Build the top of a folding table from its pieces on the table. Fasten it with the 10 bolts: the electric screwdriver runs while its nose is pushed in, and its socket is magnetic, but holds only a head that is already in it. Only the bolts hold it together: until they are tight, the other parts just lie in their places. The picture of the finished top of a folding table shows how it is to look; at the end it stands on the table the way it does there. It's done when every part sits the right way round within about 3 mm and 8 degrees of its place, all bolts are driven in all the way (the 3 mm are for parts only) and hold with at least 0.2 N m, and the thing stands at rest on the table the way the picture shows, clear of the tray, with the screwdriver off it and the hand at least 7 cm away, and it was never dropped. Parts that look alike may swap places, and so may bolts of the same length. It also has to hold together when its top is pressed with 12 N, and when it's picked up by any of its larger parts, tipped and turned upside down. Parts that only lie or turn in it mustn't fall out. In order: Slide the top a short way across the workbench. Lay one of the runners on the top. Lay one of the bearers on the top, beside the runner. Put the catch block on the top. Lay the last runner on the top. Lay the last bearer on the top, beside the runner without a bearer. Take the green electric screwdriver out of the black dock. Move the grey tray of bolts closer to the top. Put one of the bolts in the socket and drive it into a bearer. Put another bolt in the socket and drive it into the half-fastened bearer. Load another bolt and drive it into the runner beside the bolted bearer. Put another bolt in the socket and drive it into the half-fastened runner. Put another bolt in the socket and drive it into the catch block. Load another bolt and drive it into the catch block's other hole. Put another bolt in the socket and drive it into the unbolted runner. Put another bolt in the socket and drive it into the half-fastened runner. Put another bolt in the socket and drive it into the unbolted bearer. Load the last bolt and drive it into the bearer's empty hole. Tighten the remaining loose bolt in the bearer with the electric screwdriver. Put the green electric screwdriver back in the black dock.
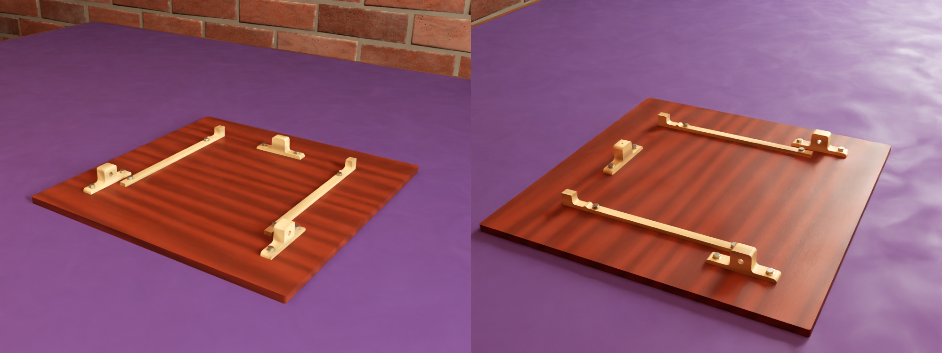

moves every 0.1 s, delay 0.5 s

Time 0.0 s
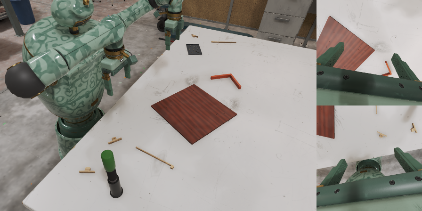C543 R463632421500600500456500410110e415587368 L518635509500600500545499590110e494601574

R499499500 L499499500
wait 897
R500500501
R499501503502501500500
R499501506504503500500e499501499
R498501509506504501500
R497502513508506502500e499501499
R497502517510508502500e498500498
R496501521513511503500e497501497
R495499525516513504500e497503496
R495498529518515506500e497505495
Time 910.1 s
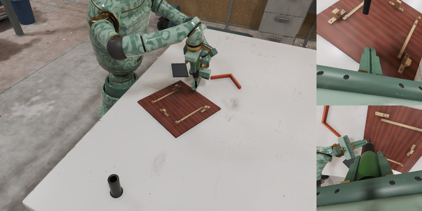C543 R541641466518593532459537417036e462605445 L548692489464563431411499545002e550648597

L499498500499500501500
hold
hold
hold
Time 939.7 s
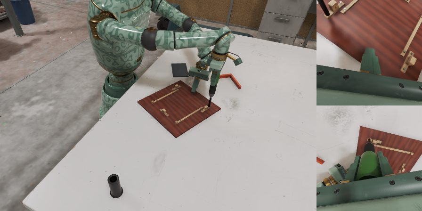C543 R565658461500600500456500410037e493609469 L548696489468570437411500545000e550646594

hold
R500502500
R499500500
R499496500
R500491500500500500500
R497485498
R492478495
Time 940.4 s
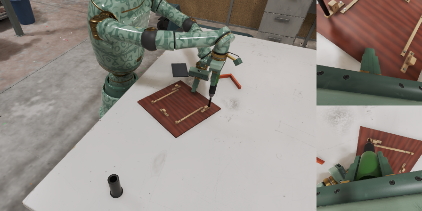C543 R565658461500600500456500410037e493609469 L548696489468570437411500545000e550646594

R485482489
R478491483e478491477
R479498484500500500500
R487501491
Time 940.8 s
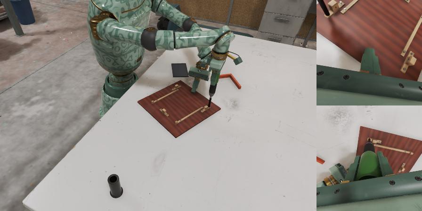C543 R565657461500600500456500410037e493608469 L548696489468570437411500545000e550646594

R495501497
hold
R499499499
hold
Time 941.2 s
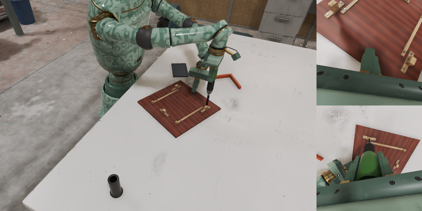C543 R559650456501600499456500410037e487604463 L548696489468570437411500545000e550646594

hold
hold
hold
hold
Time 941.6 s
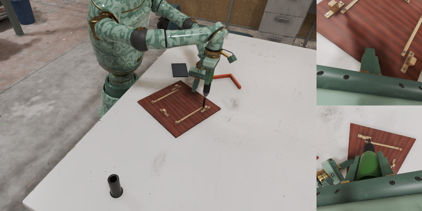C543 R556651454501600499456500410037e484604459 L548696489468570437411500545000e550646594

hold
hold
hold
hold
hold
hold
hold
hold
R500499500
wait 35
R499501500
R499505500
R499507500
R499507501
R500505501
R500503500
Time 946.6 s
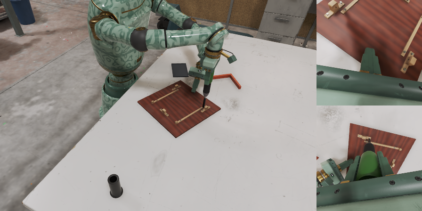C543 R556651454501600499456500410037e484604459 L548696489468570437411500545000e550646594

R500502500
hold
R500500500
R500500500
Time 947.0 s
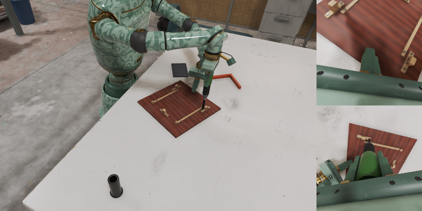C543 R556654454501600499456500410037e483606458 L548696489468570437411500545000e550646594

R500501500
R500502500
R499503500
R500504500
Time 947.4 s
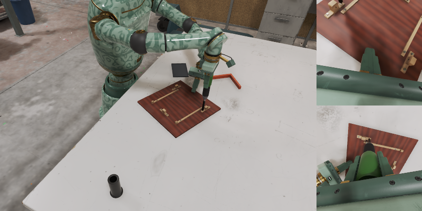C543 R556656454501600499456500410037e483606458 L548696489468570437411500545000e550646594

R500505500
R500505500
R500505500
R500505500
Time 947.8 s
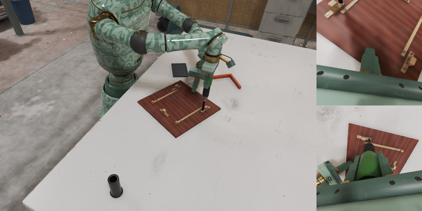C543 R556656454501600500456500410037e483607458 L548696489468570437411500545000e550646594

R500505500
hold
hold
hold
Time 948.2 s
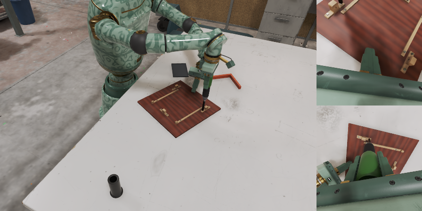C543 R556657454501600499456500410037e483607458 L548696489468570437411500545000e550646594

hold
R499504499
hold
hold
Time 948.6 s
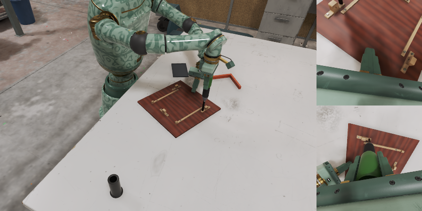C543 R556658454501600499456500410037e483608458 L548696489468570437411500545000e550647594

R500504500
hold
hold
hold
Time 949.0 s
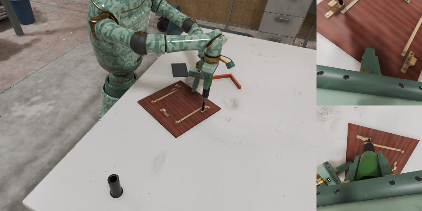C543 R556658454501600499456500410037e483608458 L548696489468570437411500545000e550647594

hold
hold
hold
hold
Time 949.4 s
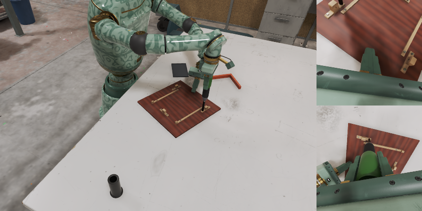C543 R556658454501600499456500410036e483608458 L548696489468570437411500545000e550647594

hold
hold
hold
hold
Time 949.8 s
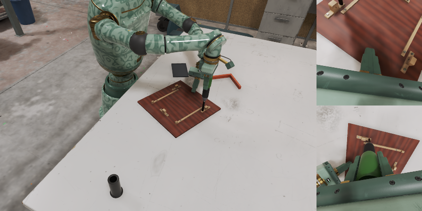C543 R556658454501600499456500410036e483608458 L548696489468570437411500545000e550647594

hold
hold
hold
hold
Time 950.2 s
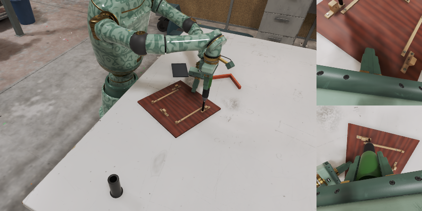C543 R556658454501600499456500410036e483608458 L548696489468570437411500545000e550647594

hold
hold
hold
hold
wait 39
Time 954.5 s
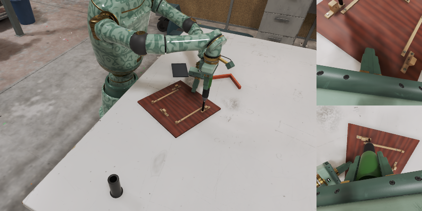C543 R556658454501600499456500410036e483608458 L548696489468570437411500545000e550646594

hold
hold
hold
hold
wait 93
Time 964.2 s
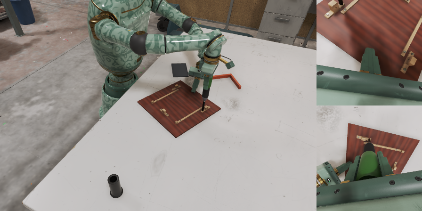C543 R556658454501600499456500410036e483608458 L548696489468570437411500545000e550646594

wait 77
R500503500
R500502500
R500499500
R500496500
R500492500
R500484500
R498474499
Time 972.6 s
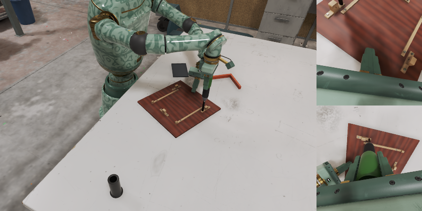C543 R556658454501600499456500410036e483608458 L548696489468570437411500545000e550646594

R495470497 L500502501
R489468493 L500498501
R482468488 L500492501
R475469483 L499482500e506487502
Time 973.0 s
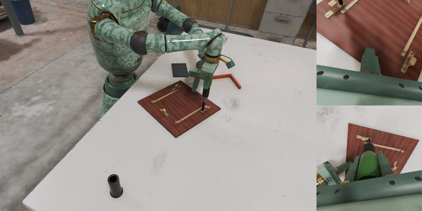C543 R556657454501600499456500410036e483607458 L548696489468570437411500545000e550646594

R471474478 L498473500
R471480473 L499466500
R474488470 L499462500
R478493471 L500460501500500500540
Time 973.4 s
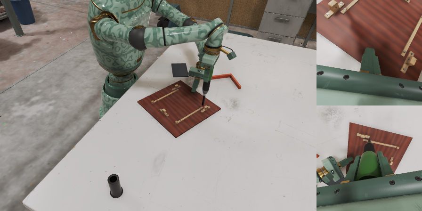C543 R554645452501600499456500410036e482601458 L548696489468571437411500545000e550646594

R483496474 L499463501500500500540
R488497479 L499471500500500500537
R492498486 L499480500
R496498493 L499488500
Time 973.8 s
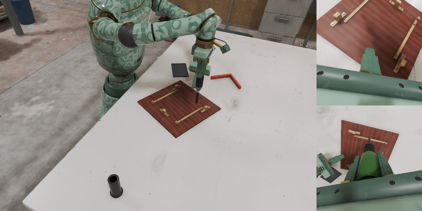C543 R543635443501600499456500410036e472596452 L548686489468571437411500545000e553640595

R498498498 L500494501
hold
hold
hold
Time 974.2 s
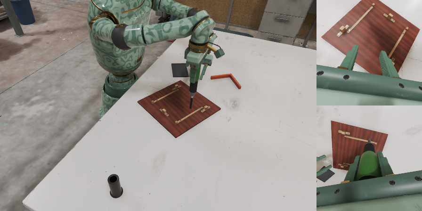C543 R535633432501600500456500410036e467597449 L548671489469571437410500545050e556631596

hold
hold
hold
hold
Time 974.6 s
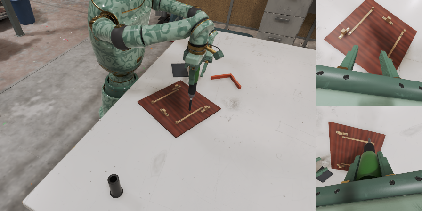C543 R534633430501600499456500410036e466597449 L548668489468571437411500545050e556630596

B499496500
B497490500
R498499499 B495485500
B494479500
B492473500
B491468500
L498499500 B489463500
B488459500
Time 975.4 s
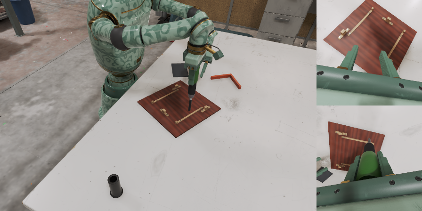C543 R534633429501600499456500410036e465597447 L547668488468571437411500545050e555630594

B487455500
B486451500
B485449500
B484448500
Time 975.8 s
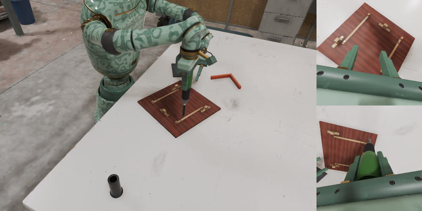C543 R526633420501600499456500410036e457597439 L539668479468571437411500545050e547630586

B484446500
B484444500
B484445500
B484445500
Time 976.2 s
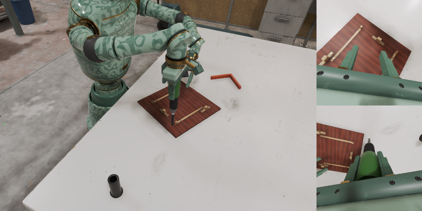C543 R512633405501600499456500410036e444597424 L526668465468571437411500545050e534630571

B485448500
B485450500
B486452500
B487456500
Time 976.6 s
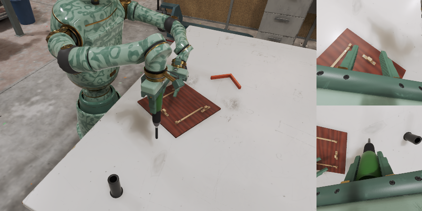C543 R496633388501600499456500410036e428597407 L509668447468571437411500545050e518630554

B488460500
B489465500
B491470500
B493475500
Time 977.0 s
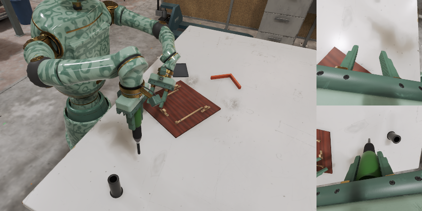C543 R480633370501600499456500410036e412597389 L494668430468571437411500545050e502630536

B494480500
B496486500
B498492500
hold
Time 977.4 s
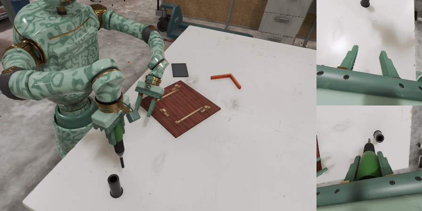C543 R468633357501600500456500410036e400597376 L481668416468571437411500545050e489630523

hold
hold
hold
hold
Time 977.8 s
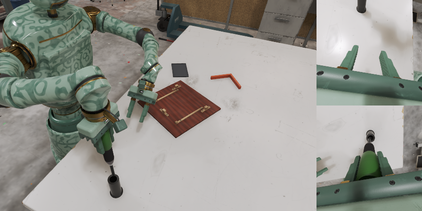C543 R461633350501600500456500410036e394597369 L475668409468571437411500545050e483630516

hold
hold
hold
hold
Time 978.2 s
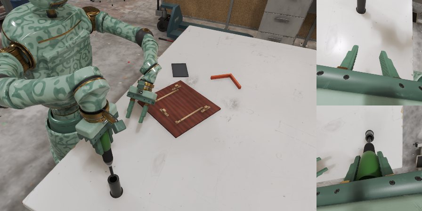C543 R461633349501600499456500410036e393597369 L475668409468571437411500545050e483630516

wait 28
R499499501
R499502500
R500508499
R500514499
R499521499
R499525500
R499528501
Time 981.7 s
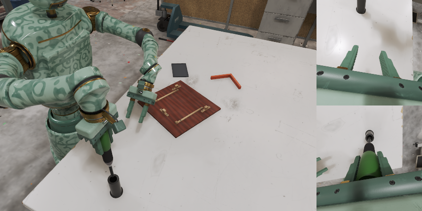C543 R461634349501600499456500410036e393597369 L475668409468571437411500545050e483630516

R499528501
R499526500
R500521501
R499515501
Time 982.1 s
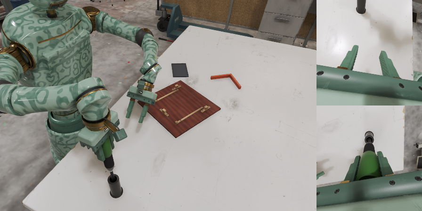C543 R461642349501600499456500410036e392600367 L475668409468571437411500545050e483630516

R499511501
R499507500
R499503500
R499500501
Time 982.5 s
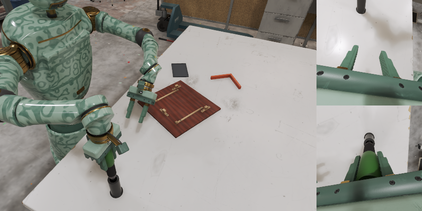C543 R461654349501600499456500410036e391607365 L475668409468571437411500545050e483630516

hold
hold
hold
hold
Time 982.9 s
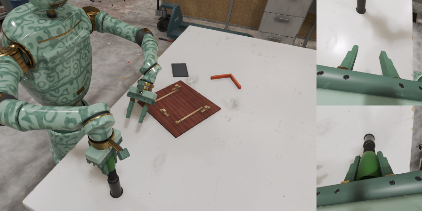C543 R461659349501600499456500410036e390610365 L475668409468571437411500545050e483630516

hold
R500501501500500500526
hold
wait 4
R499498500
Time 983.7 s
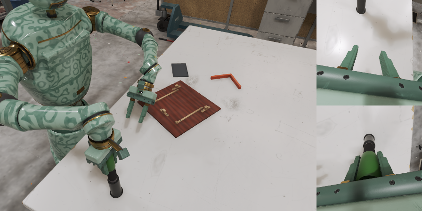C543 R461659349501600499456499410042e390610365 L474668409468571437411500545050e483630516

R499496500
R499492501
R500484501
R500476501
R500469500
R499466500
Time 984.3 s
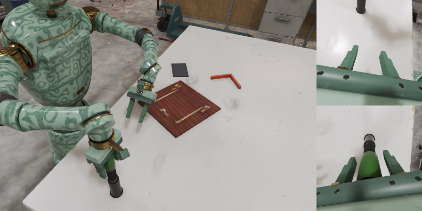C543 R461659349501600499456500410062e390610365 L475668409468571437411500545050e483630516

R499464501
R499467502
R499475501
R499484500
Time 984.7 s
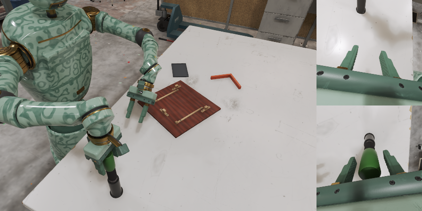C543 R461653349501600499456500410062e391607365 L475668409468571437411500545050e483630516

hold
R500498500
hold
hold
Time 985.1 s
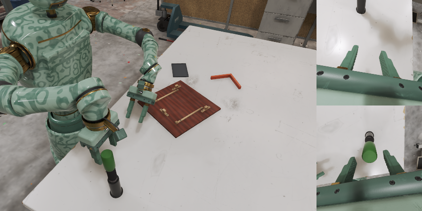C543 R461639349501600499456500410062e392600367 L475668409468571437411500545050e483630516

hold
hold
hold
hold
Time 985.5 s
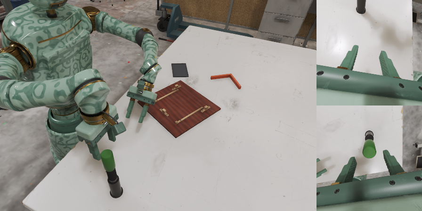C543 R461635349501600499456500410062e393598368 L474668409468571437411500545050e483630516

hold
hold
hold
hold
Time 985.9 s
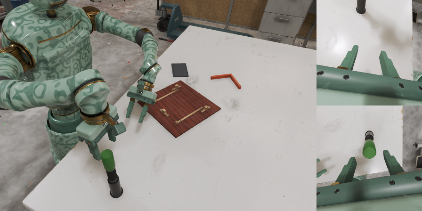C543 R461635349501600499456500410062e393598368 L474668409468571437411500545050e483630516

hold
hold
hold
hold
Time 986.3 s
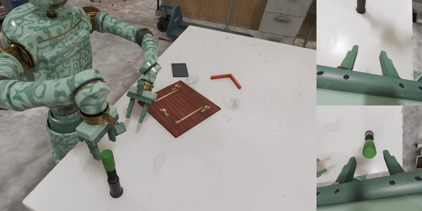C543 R461635349501600499456500410062e393598368 L475668409468571437411500545050e483630516

done
